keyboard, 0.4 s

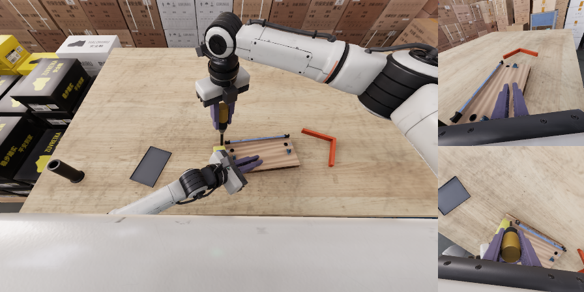R 10 430 349, 0 100 1, 87 0 49, 34. L 134 545 269, 77 43 46, 51 0 -86, 10. Base. Camera 599, 0 86 52, 100 0 0

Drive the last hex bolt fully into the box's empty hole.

R> d2 f2 w2 x10
